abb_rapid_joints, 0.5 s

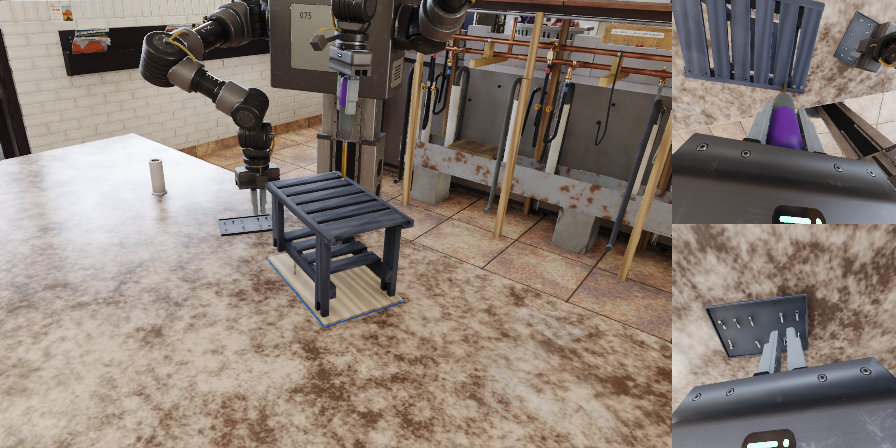R joints 81 10 -119 114 -64 -20 147, 367 -98 45, 0 1 -100, -69 72 1, 10. L joints 125 26 -108 124 -70 24 -38, 436 164 369, 3 -3 -100, -71 -70 0, 33. Torso joints 781. Base. Camera 1478 518 624, -85 -30 -44, -35 94 3
T_ROB_R: MoveAbsJ [80.9,10.2,-119.5,113.6,-63.8,-20.3,147.3], vmax, fine, tool0;
T_ROB_R: g_MoveTo 9.7;
T_ROB_L: MoveAbsJ [125.2,26.4,-107.5,123.9,-69.8,23.6,-37.7], vmax, fine, tool0;
T_ROB_L: g_MoveTo 32.5;
Set_torso [780.7];
Set_base [0.0,0.0,0.0];

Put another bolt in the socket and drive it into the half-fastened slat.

T_ROB_R: MoveAbsJ [80.6,9.7,-119.6,113.2,-64.4,-20.4,148.8], vmax, fine, tool0;
T_ROB_R: g_MoveTo 9.9;
T_ROB_L: MoveAbsJ [125.3,26.4,-107.5,123.9,-69.8,23.6,-37.6], vmax, fine, tool0;
T_ROB_L: g_MoveTo 0.0;
